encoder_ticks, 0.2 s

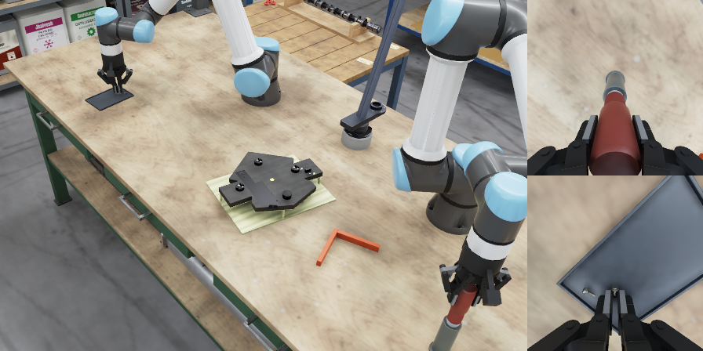R joints -54 21 117 138 92 74, 469 -762 29, -2 -2 -100, 80 -60 0, 6. L joints -46 -2 114 111 91 0, 468 649 205, 0 1 -100, 72 -69 -1, 36. Camera 1241 849 1063, -53 -55 -64, -74 67 4
1438,2289,3376,3619,3090,2885,6,1530,2020,3343,3315,3079,2053,36

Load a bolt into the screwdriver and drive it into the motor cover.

1438,2288,3377,3620,3090,2885,8,1529,2020,3344,3315,3076,2051,0
